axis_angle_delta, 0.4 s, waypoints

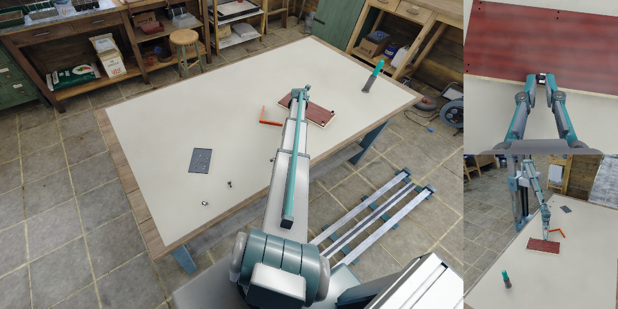R 634 -722 41, 25 -52 -82, -90 -43 0, 14. Base. Camera 18 130 902, 51 -33 -79, -54 -84 0

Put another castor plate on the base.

position: 0.0 0.0 -0.5; rotation: -0.63 -0.77 -0.09 0.4; gripper: 0.9
